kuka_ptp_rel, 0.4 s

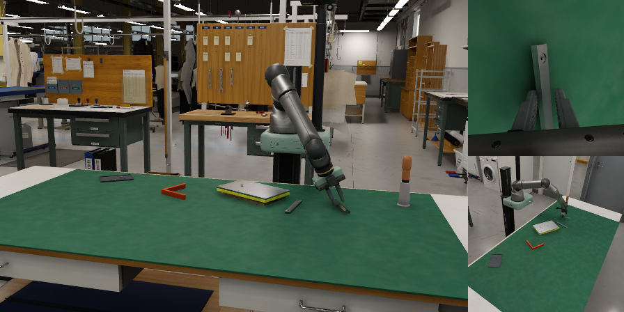R joints 2 67 31 88 -4 33 -5, 543 280 23, -15 42 -90, -31 84 44, 23. Torso joints 575. Base. Camera 2297 287 532, -95 -23 -20, -24 97 1

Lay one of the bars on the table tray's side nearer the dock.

PTP_REL {A1 -13.11, A2 -4.38, A3 -11.76, A4 0.19, A5 -4.84, A6 -0.99, A7 12.12}
GRIP(29.8)
SET_torso({t1 1.1})
